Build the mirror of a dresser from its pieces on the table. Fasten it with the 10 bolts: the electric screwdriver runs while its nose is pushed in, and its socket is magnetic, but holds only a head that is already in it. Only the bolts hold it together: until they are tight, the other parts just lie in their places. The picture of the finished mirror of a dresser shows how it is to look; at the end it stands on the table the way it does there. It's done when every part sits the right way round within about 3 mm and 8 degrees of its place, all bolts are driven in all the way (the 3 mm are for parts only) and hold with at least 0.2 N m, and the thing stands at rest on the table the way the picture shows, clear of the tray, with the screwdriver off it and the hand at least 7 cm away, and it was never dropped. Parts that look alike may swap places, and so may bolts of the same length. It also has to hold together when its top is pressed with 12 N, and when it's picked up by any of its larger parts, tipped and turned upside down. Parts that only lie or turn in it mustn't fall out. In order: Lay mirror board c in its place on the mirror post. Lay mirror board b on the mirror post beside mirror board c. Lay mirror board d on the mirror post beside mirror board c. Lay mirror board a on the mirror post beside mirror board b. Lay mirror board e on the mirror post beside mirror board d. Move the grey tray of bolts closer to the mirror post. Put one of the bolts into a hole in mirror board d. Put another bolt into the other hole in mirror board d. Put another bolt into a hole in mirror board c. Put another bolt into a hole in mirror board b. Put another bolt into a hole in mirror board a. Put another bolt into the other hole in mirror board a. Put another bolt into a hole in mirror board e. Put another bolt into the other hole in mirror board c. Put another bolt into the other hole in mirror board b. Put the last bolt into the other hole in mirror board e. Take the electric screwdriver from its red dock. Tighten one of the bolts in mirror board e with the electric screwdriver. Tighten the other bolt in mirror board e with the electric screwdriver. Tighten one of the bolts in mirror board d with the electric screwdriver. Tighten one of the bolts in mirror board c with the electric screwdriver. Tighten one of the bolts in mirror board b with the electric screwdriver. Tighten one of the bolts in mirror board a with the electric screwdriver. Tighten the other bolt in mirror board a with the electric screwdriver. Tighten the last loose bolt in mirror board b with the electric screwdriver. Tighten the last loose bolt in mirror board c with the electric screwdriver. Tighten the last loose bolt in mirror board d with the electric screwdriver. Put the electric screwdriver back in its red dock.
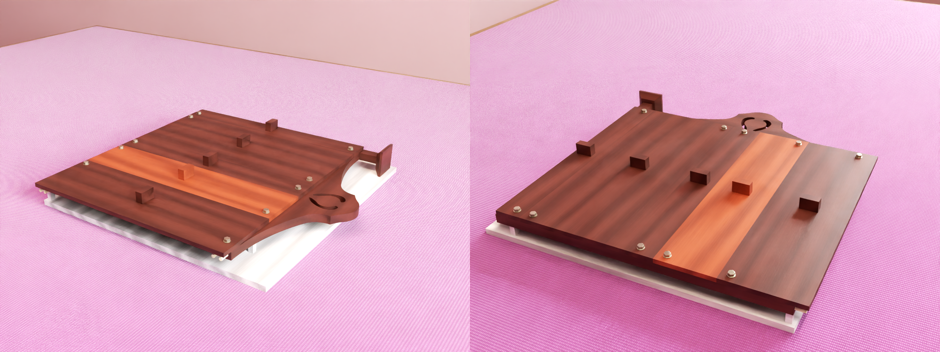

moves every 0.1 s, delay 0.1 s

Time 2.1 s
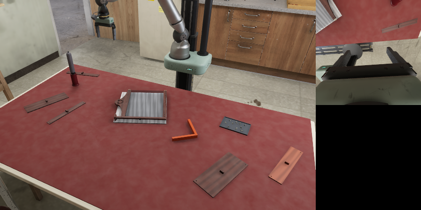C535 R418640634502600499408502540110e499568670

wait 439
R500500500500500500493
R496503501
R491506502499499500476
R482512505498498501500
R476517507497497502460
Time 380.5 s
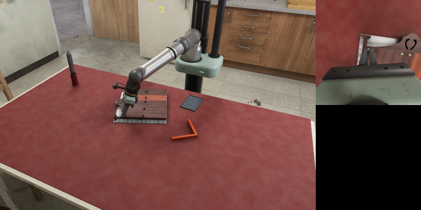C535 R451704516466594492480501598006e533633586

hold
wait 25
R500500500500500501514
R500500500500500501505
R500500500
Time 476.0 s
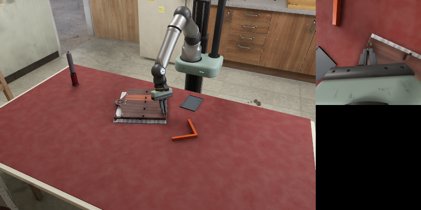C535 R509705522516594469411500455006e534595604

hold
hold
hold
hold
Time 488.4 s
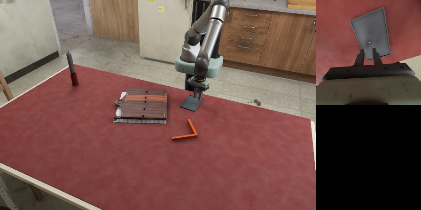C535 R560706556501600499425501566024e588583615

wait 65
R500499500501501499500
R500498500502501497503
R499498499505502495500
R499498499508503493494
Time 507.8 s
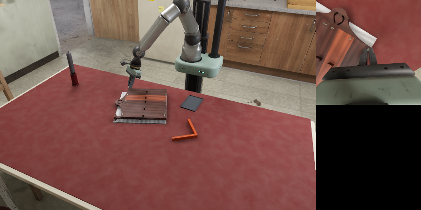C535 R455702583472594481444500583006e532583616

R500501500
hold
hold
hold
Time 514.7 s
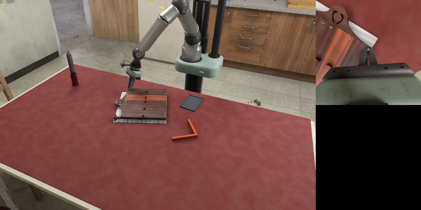C535 R455704582473594481444501583006e531584616

hold
hold
hold
hold
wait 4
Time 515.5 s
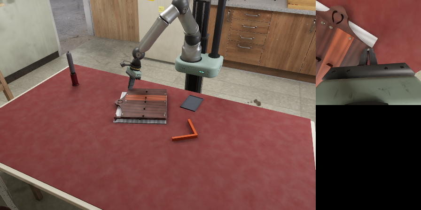C535 R455704582473594481444501583006e531584616

hold
hold
hold
hold
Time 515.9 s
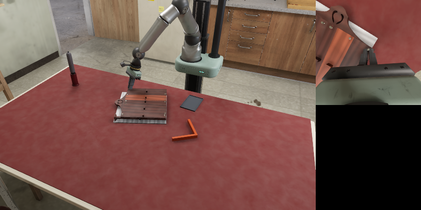C535 R455704582473594481444501583006e531584616

R500502501
hold
R499501501500500500500
hold
R500501499
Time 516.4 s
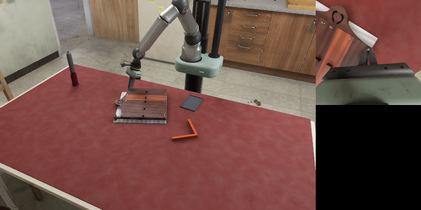C535 R455704583473594481444501583006e531584616

hold
R501500500
R500500500
hold
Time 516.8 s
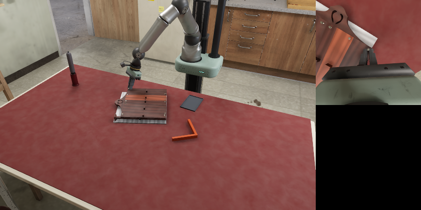C535 R455704582473594481444501583006e531584616

R500501500
hold
hold
hold
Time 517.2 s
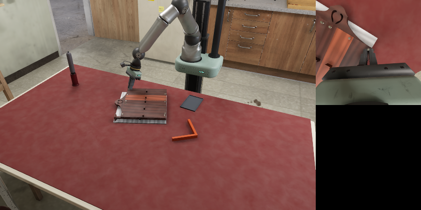C535 R455704582473594481444501583006e530584616

hold
hold
hold
hold
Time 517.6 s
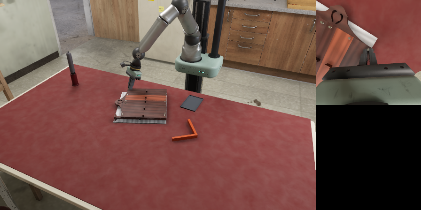C535 R455704582473594481444501583006e530584616

hold
hold
hold
hold
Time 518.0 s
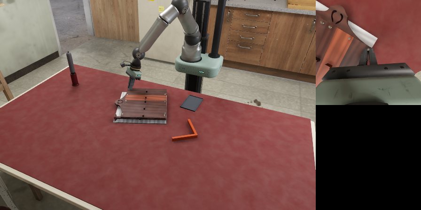C535 R455704582473594481444501583006e530584616

hold
hold
hold
hold
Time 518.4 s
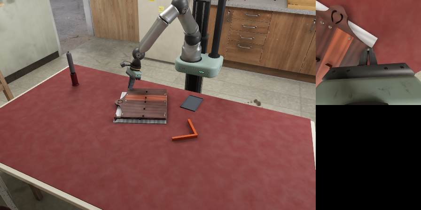C535 R455704582473594481444501583006e530584616

hold
hold
hold
hold
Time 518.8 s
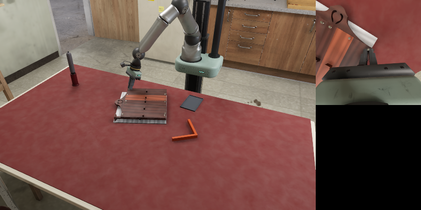C535 R455704582473594481444501583006e530584616

hold
hold
hold
hold
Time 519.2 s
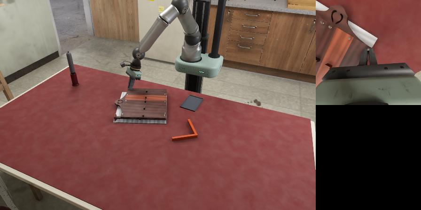C535 R455704582473594481444501583006e530584616

hold
hold
hold
hold
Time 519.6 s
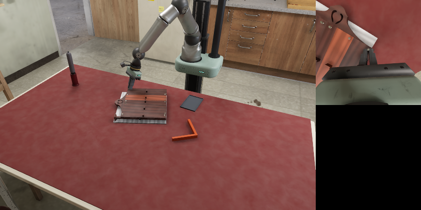C535 R455704582473594481444501583006e530584616

hold
hold
hold
hold
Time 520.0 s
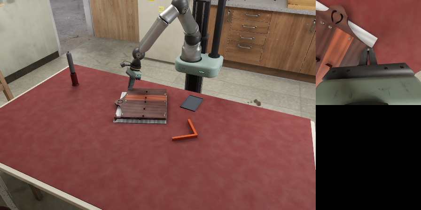C535 R455704582473594481444501583006e530584616

hold
hold
hold
hold
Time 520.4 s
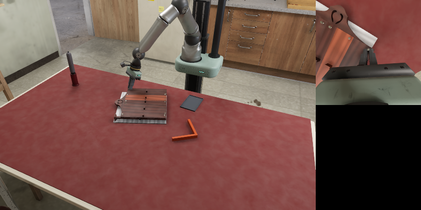C535 R455704582473594481444501583006e530584616

hold
hold
hold
hold
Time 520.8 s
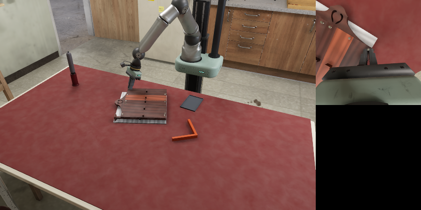C535 R455704582473594481444501583006e530584616

hold
hold
hold
hold
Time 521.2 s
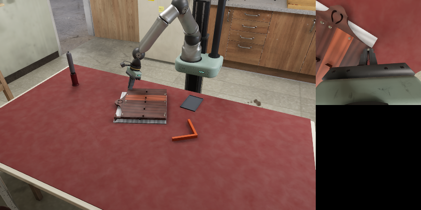C535 R455704582473594481444501583006e530584616

hold
hold
hold
hold
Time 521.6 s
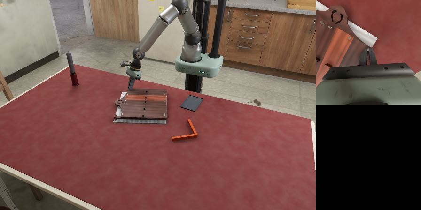C535 R455704582473594481444501583006e530584616

hold
hold
R500500500500500500514
R500500500500500500505
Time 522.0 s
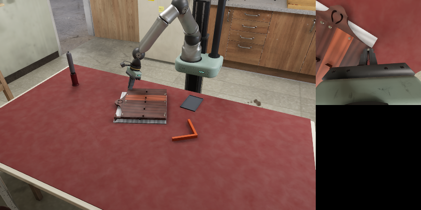C535 R455704582473594481444501583006e530584616

hold
hold
R500499500
R500496500
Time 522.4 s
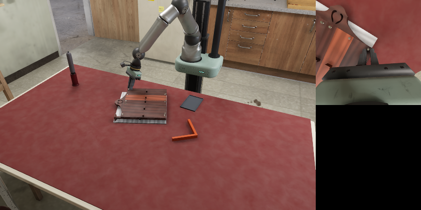C535 R455704582473594481444501583011e530584616

R497490501499500500503
R493484502499500501500
R485478504499501502509
R477474505499502503500e502496504
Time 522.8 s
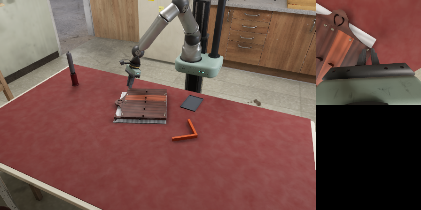C535 R453700583472594480444501583014e531583618

R469472508498503503511
R465471508497503504500
R461471510497503504511
R461471511498503504500
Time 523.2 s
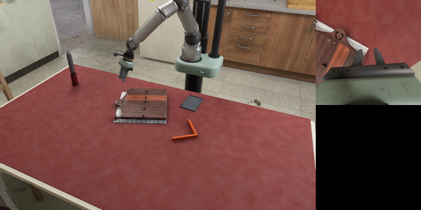C535 R440688586467592478447501585034e530581621

R463473510498503504508
R468476509498503504500
R475482508499503503503e494503501
R484488505499501502500
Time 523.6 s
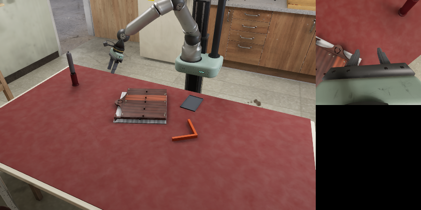C535 R424676591460589477451501587053e525581624

R492494502499500502500
R496497501
hold
hold
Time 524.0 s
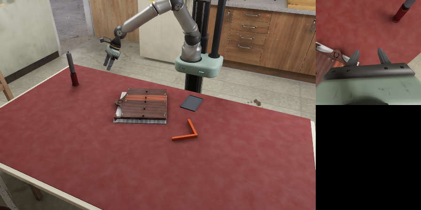C535 R419672592458588477452501588056e524581624

hold
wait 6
B500497500
B499486500
B499471500
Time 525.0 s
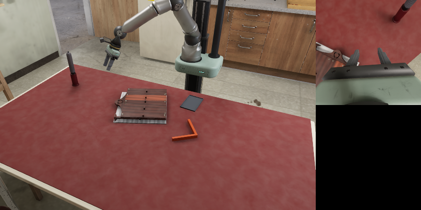C535 R419672592458588477452501588056e523581624

B500458501
B500454501
B499458500
B499470500
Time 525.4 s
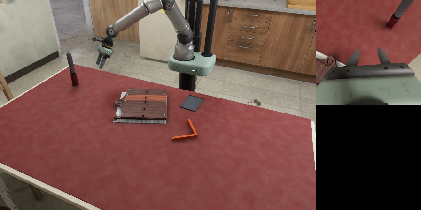C535 R404672599458588476452501588056e509581631

B500487500
hold
hold
hold
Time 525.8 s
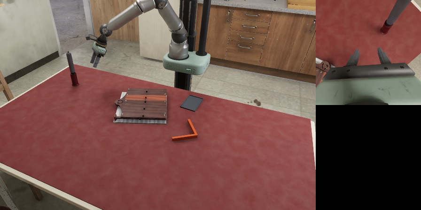C535 R397672602458588476452501588056e501581635

hold
hold
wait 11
R499499500
R495497502
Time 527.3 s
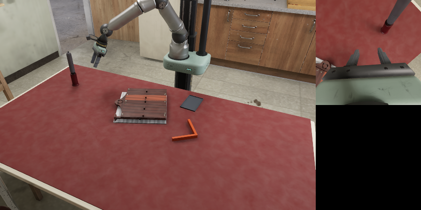C535 R397672602458588476452501588056e502581635

R489494504500501501500
R480489507499502502500
R473484510498502503500
R466480513498502503500
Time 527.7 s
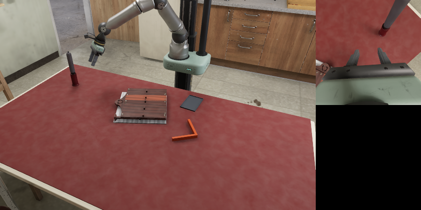C535 R392669604456587477453500588056e499582635

R462478514498502504500
R461477513499503504500
R462478512499503504500
R467487508498502503500
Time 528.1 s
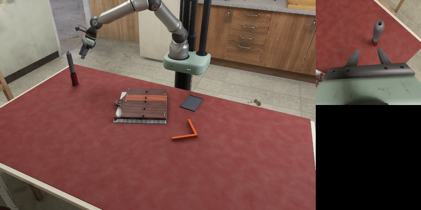C535 R376660610451584476457500590056e491586638

R473495506498502502500
R481502501
R487508498500500501500
R492508498
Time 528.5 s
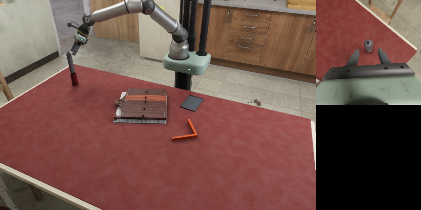C535 R364657613448582476459501591056e483592639

R496505499
R499502499
hold
hold
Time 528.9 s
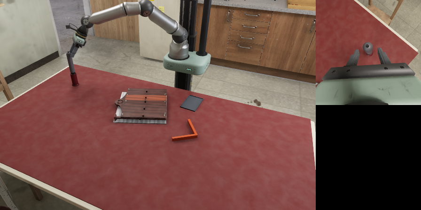C535 R362659612447582476459500591056e481594639

R500500500
hold
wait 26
R497504499
R494509497
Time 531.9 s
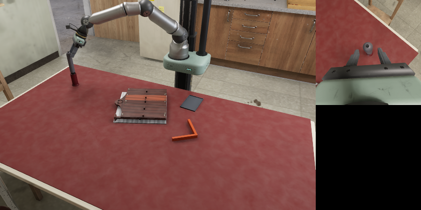C535 R361660612447582476459500591056e481594639

R492514496
R491515496e492514494
R492513496
R494510496
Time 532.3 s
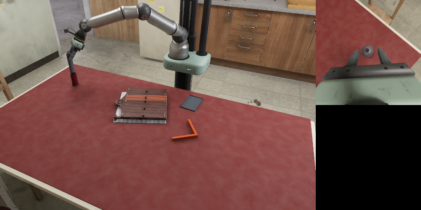C535 R358666610448582476459500591056e477599638

R496504499
hold
hold
R500500500500500501460
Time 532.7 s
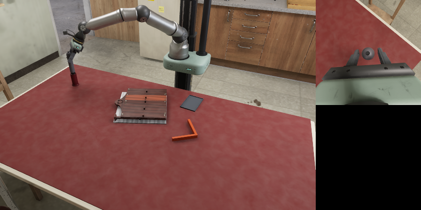C535 R356667610447582476459500591056e475602637

R500500500500500500460
R501500500500500500465
hold
hold
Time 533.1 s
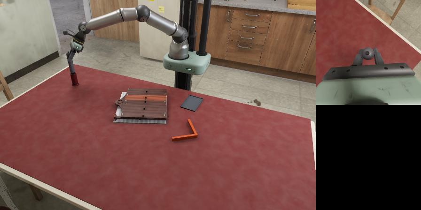C535 R356667610447581476459500591031e476601637

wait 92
R500498500
R500494500
R500485500
R500473500
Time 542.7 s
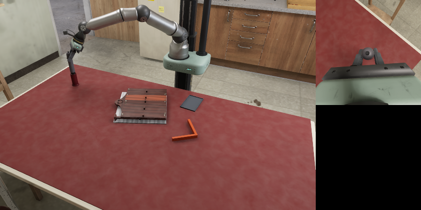C535 R356667610447582476459500591031e476601637

R500464501
R500458500
R502456499
R506459498500499500500
